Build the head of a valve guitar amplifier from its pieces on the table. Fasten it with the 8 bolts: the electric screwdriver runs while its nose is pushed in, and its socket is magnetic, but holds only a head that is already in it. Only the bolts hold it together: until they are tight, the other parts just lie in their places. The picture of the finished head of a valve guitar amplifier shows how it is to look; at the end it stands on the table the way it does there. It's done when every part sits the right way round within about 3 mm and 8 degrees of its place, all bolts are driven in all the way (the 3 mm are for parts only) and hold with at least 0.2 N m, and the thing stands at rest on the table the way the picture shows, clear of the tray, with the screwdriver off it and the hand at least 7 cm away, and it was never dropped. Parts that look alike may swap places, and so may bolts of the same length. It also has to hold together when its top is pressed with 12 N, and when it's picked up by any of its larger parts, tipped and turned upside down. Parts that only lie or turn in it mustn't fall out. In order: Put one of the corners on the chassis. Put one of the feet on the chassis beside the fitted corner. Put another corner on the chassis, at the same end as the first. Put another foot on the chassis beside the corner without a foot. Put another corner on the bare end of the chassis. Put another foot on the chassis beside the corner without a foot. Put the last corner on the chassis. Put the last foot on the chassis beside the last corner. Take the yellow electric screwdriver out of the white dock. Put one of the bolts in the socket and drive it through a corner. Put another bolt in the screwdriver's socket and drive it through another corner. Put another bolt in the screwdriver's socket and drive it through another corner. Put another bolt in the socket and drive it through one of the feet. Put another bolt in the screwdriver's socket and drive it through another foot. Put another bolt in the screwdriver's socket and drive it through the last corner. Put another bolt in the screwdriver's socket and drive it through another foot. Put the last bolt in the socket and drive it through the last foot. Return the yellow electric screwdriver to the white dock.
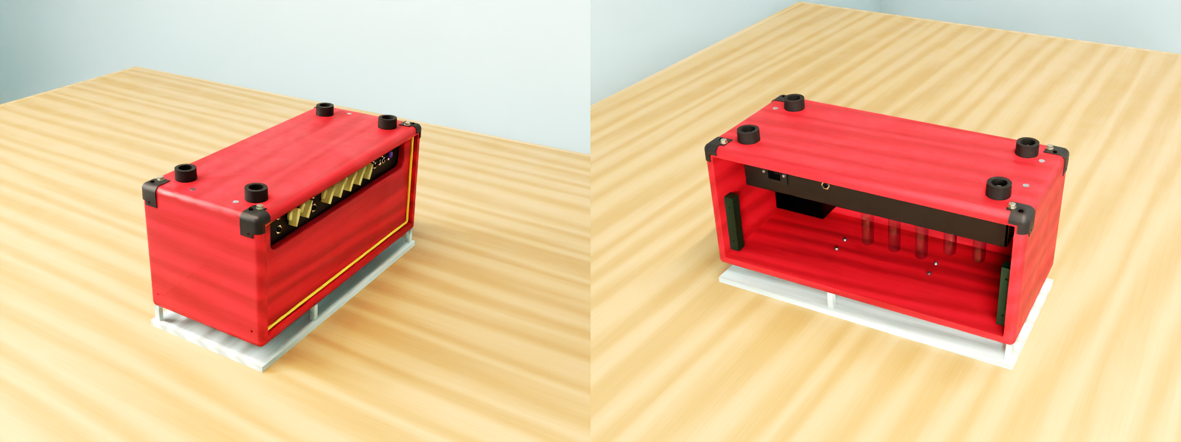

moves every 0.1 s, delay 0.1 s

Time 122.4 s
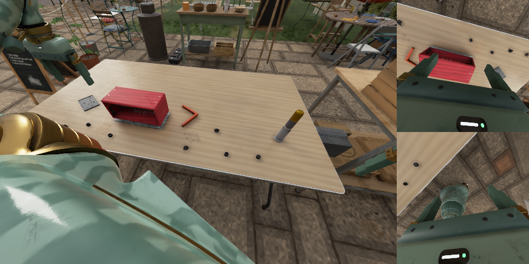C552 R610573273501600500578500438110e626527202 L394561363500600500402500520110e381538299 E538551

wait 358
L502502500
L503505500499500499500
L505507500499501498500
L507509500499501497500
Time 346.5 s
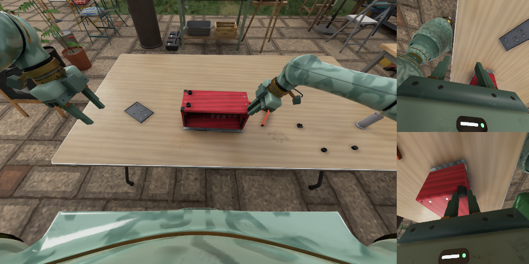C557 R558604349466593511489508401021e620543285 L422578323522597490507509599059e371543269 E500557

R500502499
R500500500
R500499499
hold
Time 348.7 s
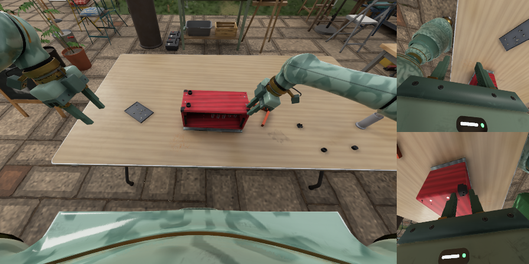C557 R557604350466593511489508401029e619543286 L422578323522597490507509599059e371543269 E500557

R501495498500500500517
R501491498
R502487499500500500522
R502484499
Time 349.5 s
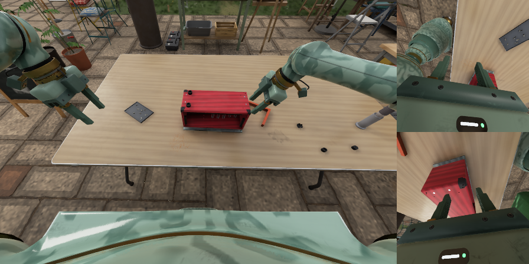C557 R558596349466593511489508401060e621539285 L422578323522597490507509599059e371543269 E500557

hold
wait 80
R502500499500500500497
R507503498500500500496
R514506496499501499500
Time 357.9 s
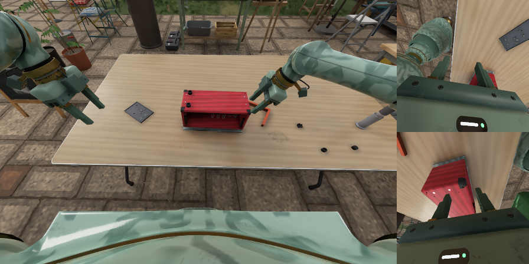C557 R558596349466593511489508401057e621539285 L422578323522597490507509599059e371543269 E500557

R525509492499501498497
R535512489499501496500
R544515486498501495497
R549516485498501495500
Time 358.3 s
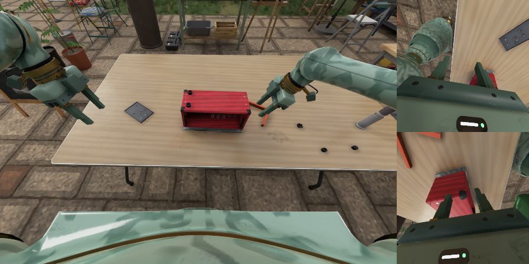C557 R568600346469595511488507401053e625540279 L422578323522597490507509599059e371543269 E500557

R551517486498502495500
R551518487498502495497
R552518486498502495500
R551518485498502494500
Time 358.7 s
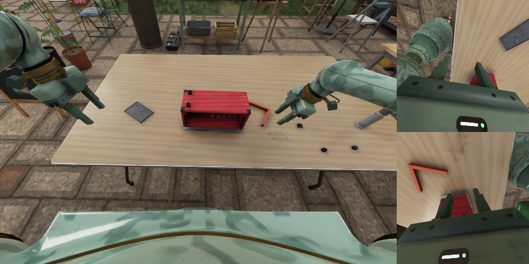C557 R590608340476597508486505401047e631541269 L421578323522597490507509599059e371543269 E500557

R552518485498502494500
R552519485498501494500
R552519484498501495500
R552518484498502495500
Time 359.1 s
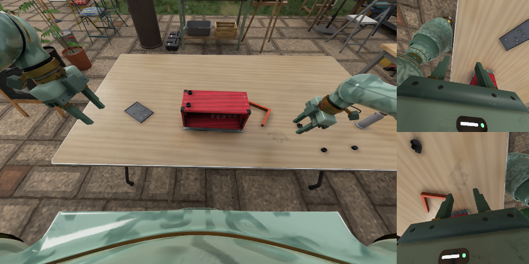C557 R612616333484599506484503401047e634541261 L422578323522597490507509599059e371543269 E500557

R553516485498502494500
R553515486498502494500
R551516486498502494500
R549517487498501494500
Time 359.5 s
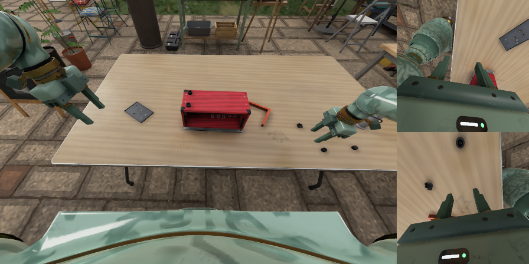C557 R635623327492600503482501402047e636542257 L422578323522597490507508599059e371543269 E500557

R543516487498501495500
R536513489499501496500e498502504
R525509491499501497500
R515505494500501497500
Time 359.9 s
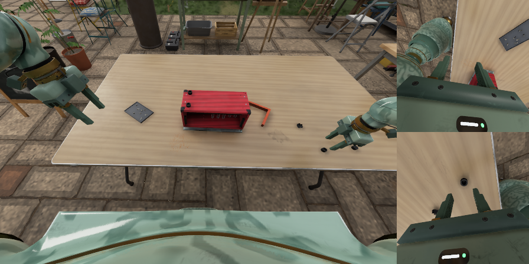C557 R653631321498600500480500402047e635544258 L421578323522597490507509599059e371543269 E500557

R507503496
hold
R500500500500500500500
hold
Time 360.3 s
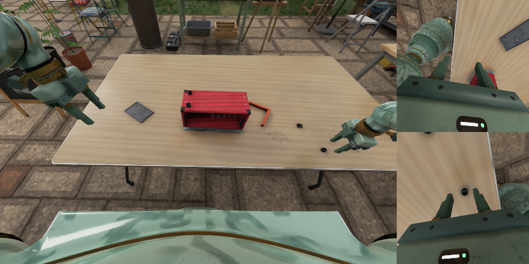C557 R658632319500600500479500402047e635545258 L422579323522597490507509599059e371543269 E500557

hold
R499499500
hold
R500499500
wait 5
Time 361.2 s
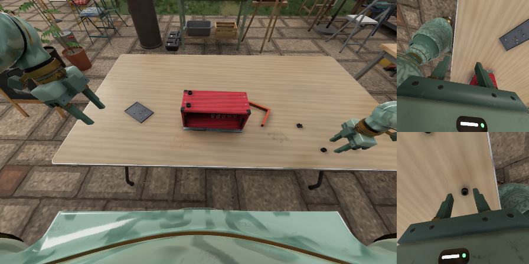C557 R658632319500600500479500402047e635545258 L422579323522597490507509599059e371543269 E500557

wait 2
R500500500500500500494
R499502500
R497504499500500500486
R495509499
R492513500500500500485
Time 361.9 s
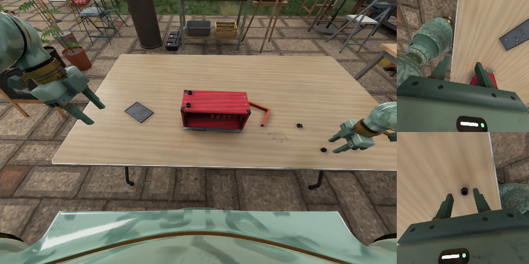C557 R657634319500600500479500402047e635545258 L422579323522597490507509599059e371543269 E500557

R492515500
R494514499
R497511499
R498509499
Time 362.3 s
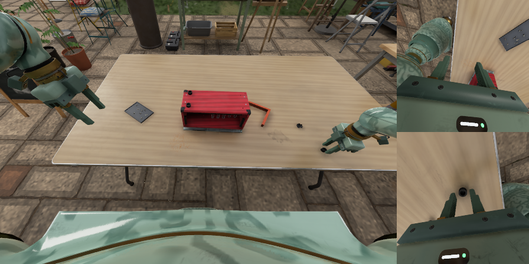C557 R654640319500600499479500402032e634548260 L422579323522597490507509599059e371543269 E500557

R499506500
R500505500
hold
hold
